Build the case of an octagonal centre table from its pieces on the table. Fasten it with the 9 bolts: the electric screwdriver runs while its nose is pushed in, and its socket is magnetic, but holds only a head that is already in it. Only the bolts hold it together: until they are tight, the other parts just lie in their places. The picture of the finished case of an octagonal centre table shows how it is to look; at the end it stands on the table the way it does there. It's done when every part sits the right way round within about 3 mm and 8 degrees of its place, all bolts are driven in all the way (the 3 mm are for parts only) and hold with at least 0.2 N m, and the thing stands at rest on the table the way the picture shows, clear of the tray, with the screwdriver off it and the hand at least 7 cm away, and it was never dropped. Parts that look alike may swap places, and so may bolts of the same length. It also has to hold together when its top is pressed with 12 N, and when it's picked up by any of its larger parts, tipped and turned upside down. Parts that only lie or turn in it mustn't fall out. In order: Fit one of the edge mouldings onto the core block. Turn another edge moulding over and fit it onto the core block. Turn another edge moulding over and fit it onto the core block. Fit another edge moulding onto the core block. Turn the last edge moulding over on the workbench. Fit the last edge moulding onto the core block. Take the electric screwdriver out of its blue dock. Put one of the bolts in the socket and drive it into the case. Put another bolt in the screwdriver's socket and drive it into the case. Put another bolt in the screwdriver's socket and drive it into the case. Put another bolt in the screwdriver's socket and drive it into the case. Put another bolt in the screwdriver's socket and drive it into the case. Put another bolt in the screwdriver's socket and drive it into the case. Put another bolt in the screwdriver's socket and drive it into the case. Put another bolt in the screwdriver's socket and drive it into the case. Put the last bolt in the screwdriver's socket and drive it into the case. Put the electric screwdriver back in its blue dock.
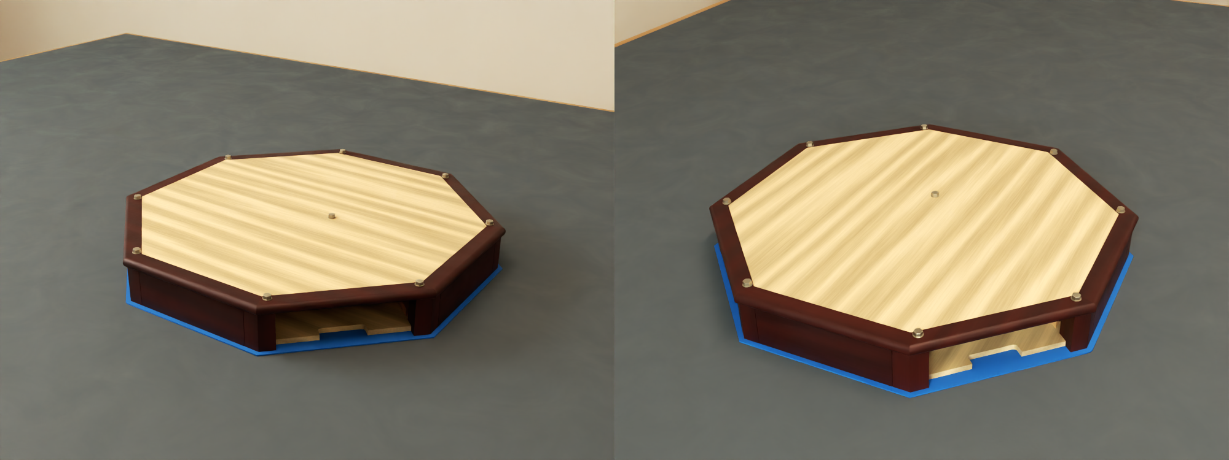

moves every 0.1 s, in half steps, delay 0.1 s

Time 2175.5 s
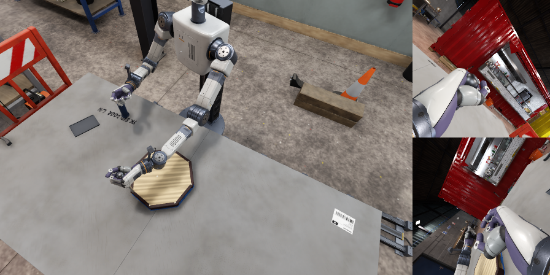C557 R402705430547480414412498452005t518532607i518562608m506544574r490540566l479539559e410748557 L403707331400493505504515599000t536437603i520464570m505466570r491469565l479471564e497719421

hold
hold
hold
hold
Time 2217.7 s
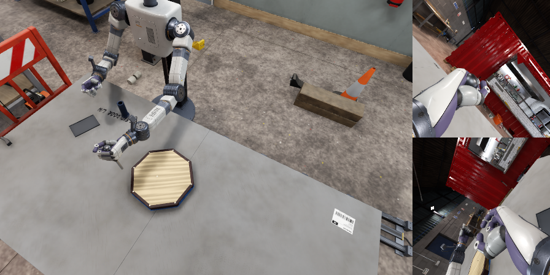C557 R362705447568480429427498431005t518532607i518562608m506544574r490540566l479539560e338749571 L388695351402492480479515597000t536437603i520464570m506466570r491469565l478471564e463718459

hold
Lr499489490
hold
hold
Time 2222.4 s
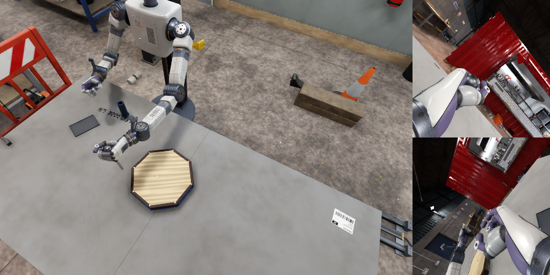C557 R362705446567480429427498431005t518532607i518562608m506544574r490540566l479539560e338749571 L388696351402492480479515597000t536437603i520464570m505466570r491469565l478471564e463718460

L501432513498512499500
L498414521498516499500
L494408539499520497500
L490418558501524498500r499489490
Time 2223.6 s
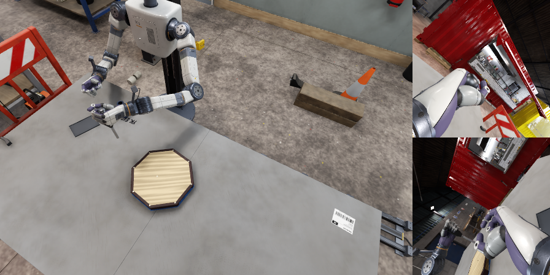C557 R362705446568480429427498431005t518532607i518562608m506544574r490540566l479539560e338749571 L382674391402492517515514598000t536437603i520464570m505466570r491469565l478471564e489716459

L484492609498524499500
L482494608498522499500
L482494608500522500500
L482496608500522500500e519506510
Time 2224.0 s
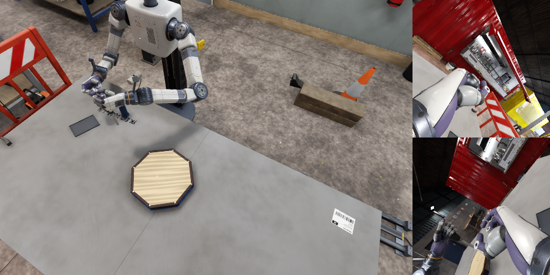C557 R362705446568480429427498431005t518532607i518562608m506544574r490540566l479539560e338749571 L379673413405492531529514595000t536437603i520464570m505466569r491469565l478471563e495718462

L482498608498522499500
L480502607498522499500r499489489
L476502609498522499500
L478500607500522500500
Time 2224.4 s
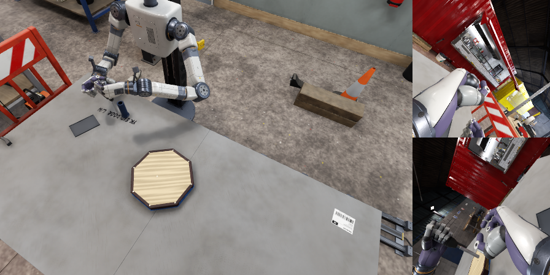C557 R362705446568480429427498431005t518532607i518562608m506544574r490540566l479539560e338749571 L375673435411492544543514589000t536437603i520464570m505466569r491469565l478471563e498720464

L479502608498522499500
L483506606498522499500m500488490
L486526587498520499500
L488546562500518500500
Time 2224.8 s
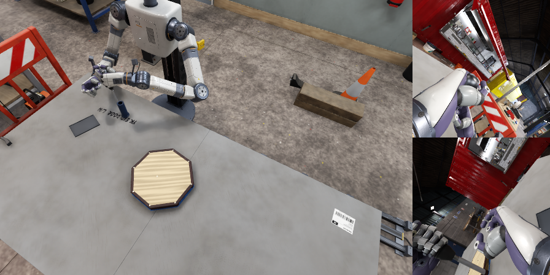C557 R362705446568480429427498431005t518532607i518562608m506544574r490540566l479539560e338749571 L372674456418491556555514582000t536437603i520464570m505466569r491470565l478471563e496724466

L491552535
L496542517499506497500r499489490
L498524506
Ll500488483
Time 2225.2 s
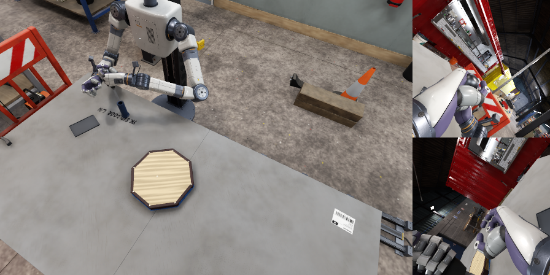C557 R362705446568480429427498431005t518532607i518562608m506544574r490540566l479539560e338749571 L370683466423491563561514578000t536437603i520464570m506466570r491470565l478471563e497727469

L500500500497500501500
hold
hold
hold
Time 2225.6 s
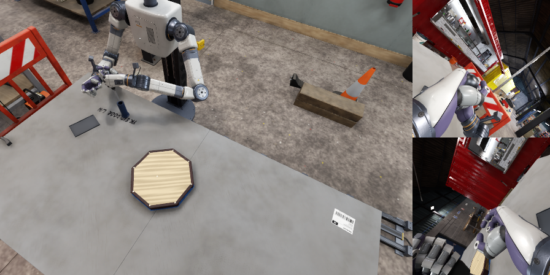C557 R362705446567480429427498431005t518532607i518562608m506544574r490540566l479539560e338749571 L370684466423491563562514577000t536437603i520464570m506466570r491469565l479471564e497728470

hold
hold
hold
hold
hold
hold
hold
hold
hold
hold
hold
Ll499488484
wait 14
Ll499489483
hold
hold
hold
hold
hold
hold
hold
hold
L503504499
L504518498
L505536496
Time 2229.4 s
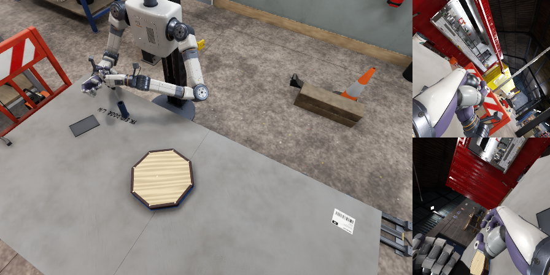C557 R362705446567480429427498431005t518532607i518562608m506544574r490540566l479539560e338749571 L370685466423491563562515577000t536437603i520464570m506466570r491469565l478471564e497728470

L504554498
L500564500l500488483
L499564502
L499562502
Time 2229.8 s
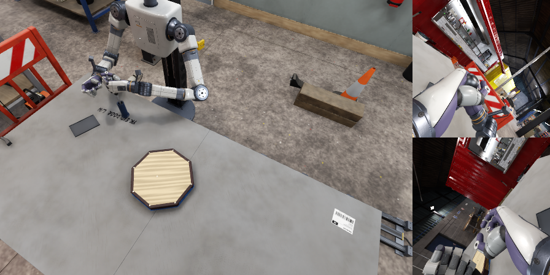C557 R362705446568480429427498431005t518532607i518562608m506544574r490540566l479539560e338749571 L371696465423491563562515577000t536437603i520464570m506466570r491469565l479471564e497734476

L500560500
L500560500
L501552498
L500540500499500497500
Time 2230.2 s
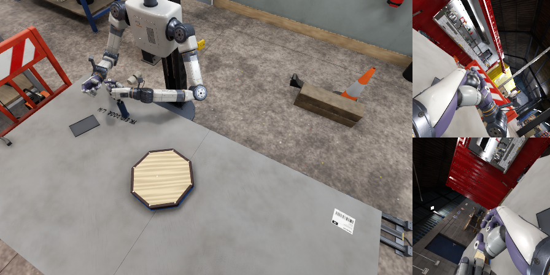C557 R362705446568480429427498431005t518532607i518562608m506544574r490540566l479539560e338749571 L371708465423491563562514577000t536437603i520464570m506466570r491469565l479471564e495742486

L500522500
hold
Lm499488489
hold
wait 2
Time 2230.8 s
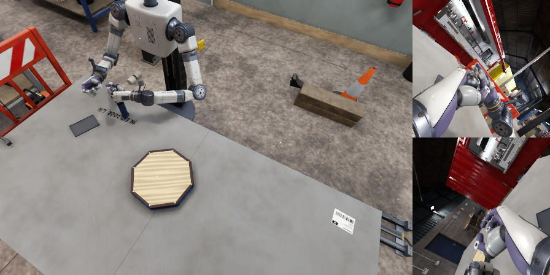C557 R362705446567480429427498431005t518532607i518562608m506544574r490540566l479539560e338749571 L371712465423492563562514577000t536437603i520464570m505466569r491469565l479471564e494745489

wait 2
L500500500
L500504500
L500508500498500499500m500488490
L502510501
L502510501l499489483
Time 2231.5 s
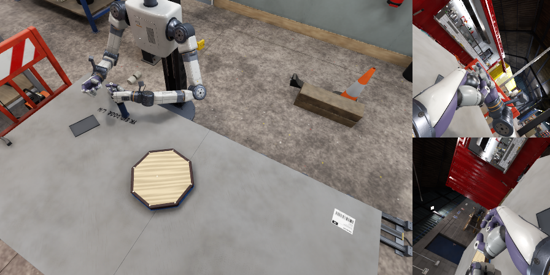C557 R362705446567480429427498431005t518532607i518562608m506544574r490540566l479539560e338749571 L371713465423492563562514577000t536437603i520464570m505466569r491469565l479471564e494745490

L500510500
L501510498
hold
L500498500
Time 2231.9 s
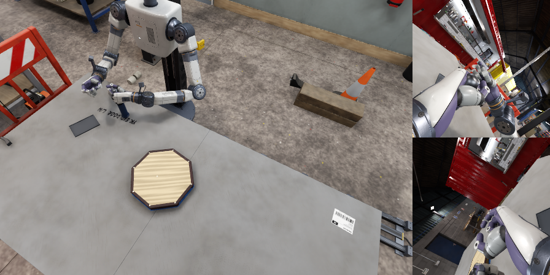C557 R362705446567480429427498431005t518532607i518562608m506544574r490540566l479539560e338749571 L370715465423492563562514577000t536437603i520464570m505466570r491469565l478471564e493746491

L501498498
hold
hold
hold
hold
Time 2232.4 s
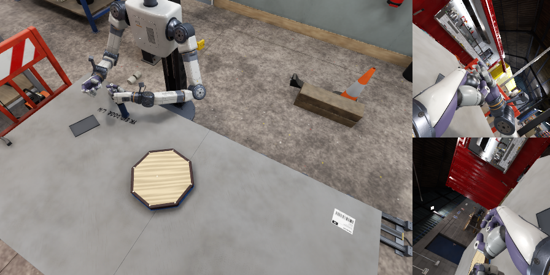C557 R362705446567480429427498431005t518532607i518562608m506544574r490540566l479539560e338749571 L370715465423492563562514577000t536437603i520464570m505466570r491469565l478471564e494746491

Lr498489490
hold
hold
hold
Lr499489490
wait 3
L501500498500500500500i501497497m500495495r500496496l499493491
Lt499505506i500500511m500497501r500496497
Lt498522517i501492537m500493521r499499509l501497500
Lt489550523i502461554m499465548r498480542l500493521
Lt486559515i503435540m499444549r496451554l496468541
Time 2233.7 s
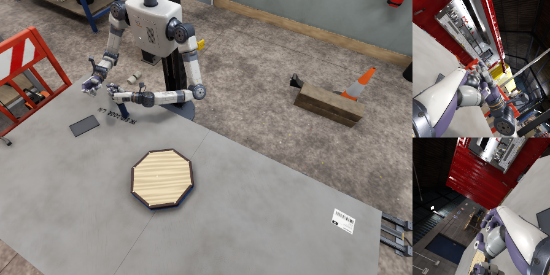C557 R362705446568480429427498431005t518532607i518562608m506544574r490540566l479539560e338749571 L371715465423491563561514578000t536444610i519464585m505464576r491469569l477470567e494746492

Lt484549503i502445515m499439529r498429540l495438535
Lt488529496i498468498m500468507r499445513l495437513
Lt493514497m500483500l498460495
Lm500492500r500490498l501486495
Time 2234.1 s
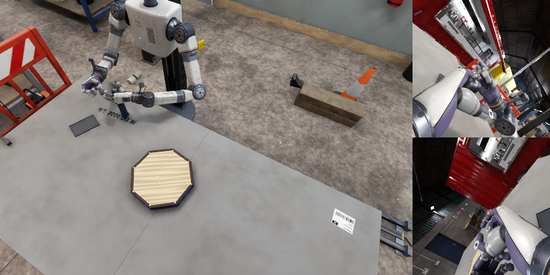C557 R362705446568480429427498431005t518532607i518562608m506544574r490540566l479539560e338749571 L371715465423492563562514577091t518506625i522399626m504402626r488403624l472412609e494746491

hold
Ll501498499
Ll500498499
Ll500498499
L508500496
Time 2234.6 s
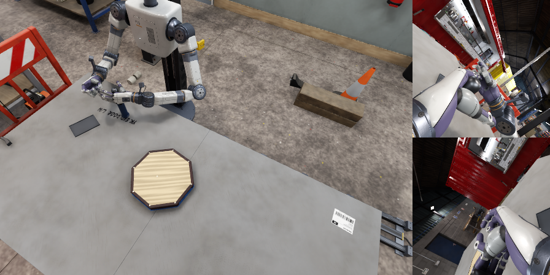C557 R362705446568480429427498431005t518532607i518562608m506544574r490540566l479539560e338749571 L371715465423492563562514577096t515512623i521395624m504394626r488393622l472397603e494746491

L522500485
L538504472
L552508460
L561510454
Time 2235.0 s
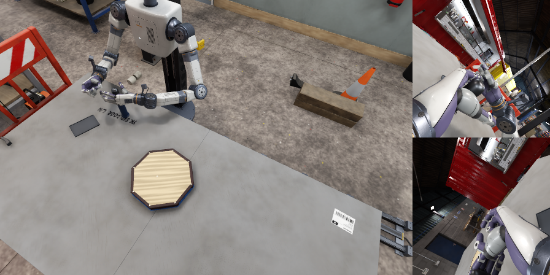C557 R362705446568480429427498431005t518532607i518562608m506544574r490540566l479539560e338749571 L376715461423492563562514577096t515512623i521395624m504394626r488393622l472396602e496746492

L563508451
L561504451
L559504450
L552504457
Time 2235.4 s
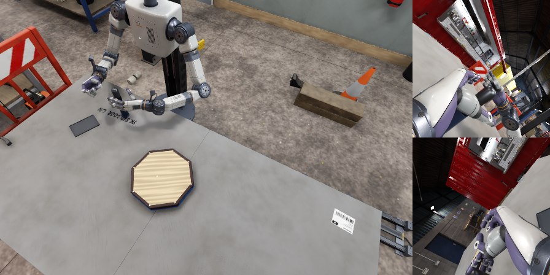C557 R362705446568480429427498431005t518532607i518562608m506544574r490540566l479539560e338749571 L388716452423492563562514577096t515512623i521395624m504394626r488393622l472396602e501745493

L539502466
L525502480
hold
hold
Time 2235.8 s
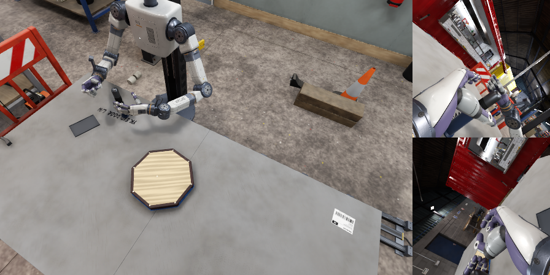C557 R362705446568480429427498431005t518532607i518562608m506544574r490540566l479539560e338749571 L395717446423492563562514577096t515512623i521395624m504394626r488393622l472396602e503743493

hold
hold
hold
hold
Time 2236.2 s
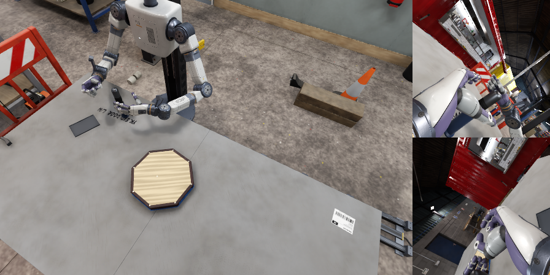C557 R362705446567480429427498431005t518532607i518562608m506544574r490540566l479539560e338749571 L395717446423492563562514577096t515512623i521395624m504394626r488393622l472396602e503743493

hold
hold
hold
hold
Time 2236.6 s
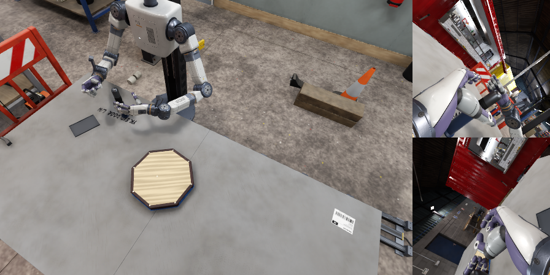C557 R362705446567480429427498431005t518532607i518562608m506544574r490540566l479539560e338749571 L395717446423492563562514577096t515512623i521395624m504394626r488393622l472396602e503743493

done
